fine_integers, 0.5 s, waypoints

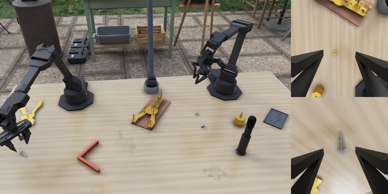R 466 -667 64, -4 -4 -100, 77 -64 0, 54. L 243 202 224, -2 -26 -97, -100 10 -1, 54. Camera 1282 -183 918, -79 9 -60, 11 99 0
46639,-66731,6436,28270,13227,-810,5361,24295,20247,22431,19738,-21804,2655,5426

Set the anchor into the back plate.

46752,-67075,3397,26757,12659,-4731,2010,24295,20243,22432,19744,-21816,2661,5426
